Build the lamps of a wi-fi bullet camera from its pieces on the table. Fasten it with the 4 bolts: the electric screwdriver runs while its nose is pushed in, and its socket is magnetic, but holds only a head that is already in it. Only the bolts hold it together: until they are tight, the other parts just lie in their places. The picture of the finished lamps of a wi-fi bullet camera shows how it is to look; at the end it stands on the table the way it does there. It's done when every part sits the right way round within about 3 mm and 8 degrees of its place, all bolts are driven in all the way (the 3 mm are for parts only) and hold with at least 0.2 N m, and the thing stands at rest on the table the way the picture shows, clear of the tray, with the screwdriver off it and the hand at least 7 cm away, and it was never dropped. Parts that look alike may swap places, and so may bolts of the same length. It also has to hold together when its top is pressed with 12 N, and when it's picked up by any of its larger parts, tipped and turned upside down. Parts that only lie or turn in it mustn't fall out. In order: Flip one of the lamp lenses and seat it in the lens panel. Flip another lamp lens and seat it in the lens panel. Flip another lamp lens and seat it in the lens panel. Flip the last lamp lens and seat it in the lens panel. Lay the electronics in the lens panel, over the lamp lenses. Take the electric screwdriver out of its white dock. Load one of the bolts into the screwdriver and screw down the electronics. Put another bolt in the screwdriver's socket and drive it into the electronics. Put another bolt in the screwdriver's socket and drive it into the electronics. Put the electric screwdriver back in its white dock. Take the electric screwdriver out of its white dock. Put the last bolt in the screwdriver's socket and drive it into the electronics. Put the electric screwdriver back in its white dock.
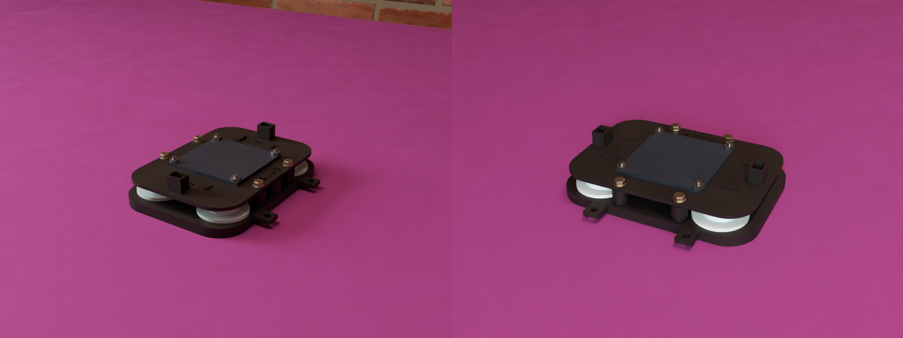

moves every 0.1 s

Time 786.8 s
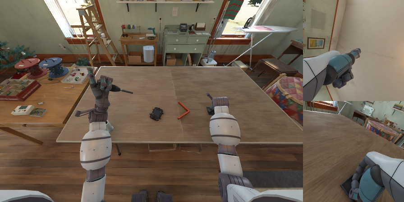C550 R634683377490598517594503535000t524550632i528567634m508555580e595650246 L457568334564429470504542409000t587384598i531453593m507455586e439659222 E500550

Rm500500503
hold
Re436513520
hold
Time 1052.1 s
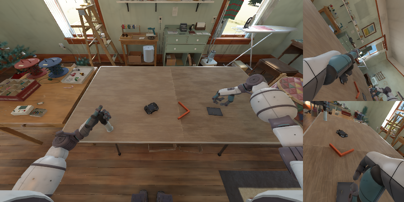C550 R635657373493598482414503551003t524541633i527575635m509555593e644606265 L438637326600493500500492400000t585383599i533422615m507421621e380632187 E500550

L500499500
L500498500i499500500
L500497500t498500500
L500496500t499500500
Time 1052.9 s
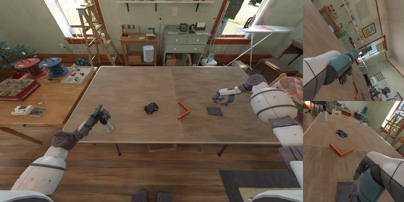C550 R635657373493598482414503551003t524541633i527575635m509555593e644606265 L438635326600492500499492400000t583382599i532425612m507423617e380632186 E500550

Li500504495m500509486
Li501500500m501507490
L499500500i501501498m500501499
Li500502498m500501498
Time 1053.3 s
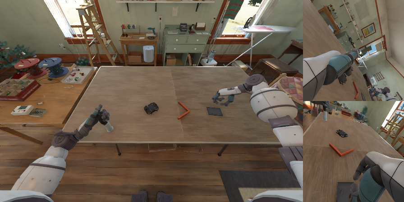C550 R635657373493598482414503551003t524541633i527575635m509555593e644606265 L438635326600492500499492400000t584382599i533428609m507430607e380632186 E500550

L499500499i500502497m500502497
Li500503496
Lm500502496
Li499503496m500502496
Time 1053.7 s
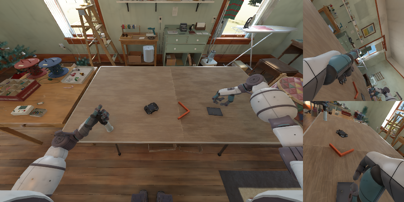C550 R635657373493598482414503551003t524541633i527575635m509555593e644606265 L438635326600492500499492400000t584382599i533430608m507432605e380632186 E500550

hold
Li500502496m500502496
Li501502496
Lm500502496
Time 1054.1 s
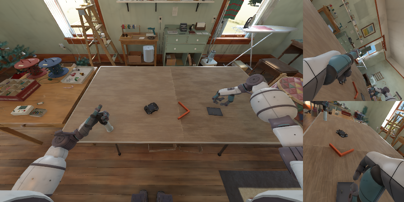C550 R635657373493598482414503551003t524541633i527575635m509555593e644606265 L438635326600492499499492400000t584382599i531432607m507433604e380632186 E500550

Li501502496
hold
Lm500502496
Li500502496
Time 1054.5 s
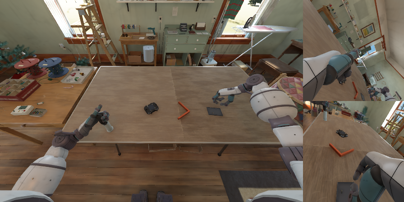C550 R635657373493598482414503551003t524541633i527575635m509555593e644606264 L438635326600491499499493400000t584383599i532432606m507434604e380632187 E500550

hold
Li500502496
Li500502496m500502496
hold
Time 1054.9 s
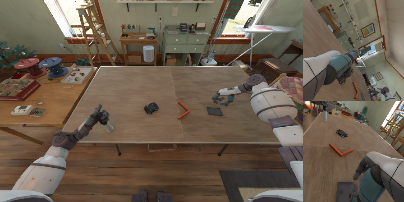C550 R635657373493598482414503551003t524541633i527575635m509555593e644606265 L438635326600491499499493400000t585383599i532433606m507434603e380632187 E500550

Li500502496
hold
Li500502496
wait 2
Li500502496
hold
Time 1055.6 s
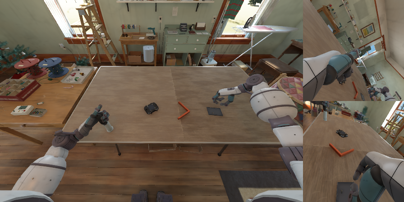C550 R635657373493598482414503551003t524541633i527575635m509555593e644606265 L438635326600491499499493400000t585383599i532434606m507435603e380632187 E500550

hold
hold
Lm500502496
hold
Li500502496
hold
hold
hold
Li500502496
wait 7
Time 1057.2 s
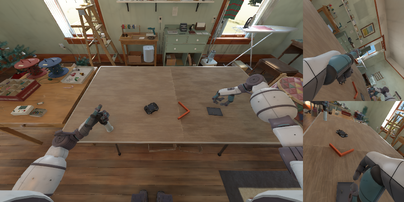C550 R635657373493598482414503551003t524541633i527575635m509555593e644606265 L438635326600491499498493400000t585383598i532435605m507436603e380632187 E500550

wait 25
L499501500
L499501501
L499500502
L499499503
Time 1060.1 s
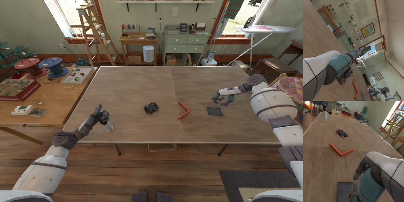C550 R635657373493598482414503551003t524541633i527575635m509555593e644606265 L438635326600492499499493400000t585383598i532435605m507436602e380632187 E500550

L499497504i500502496m500502496
L499492505
L499488504
L499483502i500502496m500501496e488491501
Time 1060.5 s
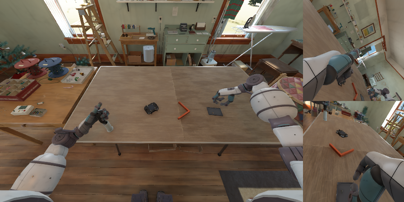C550 R635657373493598482414503551003t524541633i527575635m509555593e644606265 L438632328600491500499492400000t586383598i532436605m507438601e379632189 E500550

L499477501m500501496
L500470500
L500465501i500502496m500501496
L500460500e479482502
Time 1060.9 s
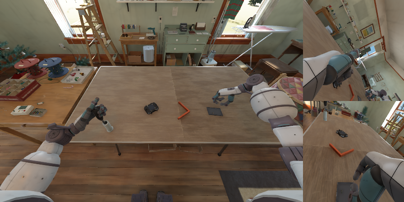C550 R635657373493598482414503551003t524541633i527575635m509555593e644606265 L438620329600491500499492400000t586383598i532436605m507439601e373627189 E500550

L499457499m500501496
L501457495501500499500e483483499
L503459490502500497500i500502496m500501496
L507461482505501494500m500501496
